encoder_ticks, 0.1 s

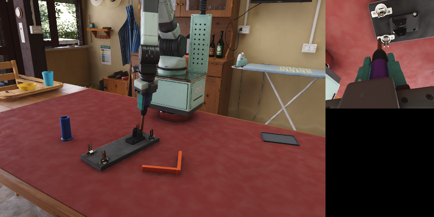R joints -4 33 12 130 -30 31 -38, 327 18 916, -11 -18 -98, 98 -18 -8, 30. Camera 1125 572 1240, -82 -47 -33, -51 86 2
2002,2420,2183,3522,1702,2400,1617,30

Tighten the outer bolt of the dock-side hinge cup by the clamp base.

2001,2423,2181,3524,1699,2395,1618,0
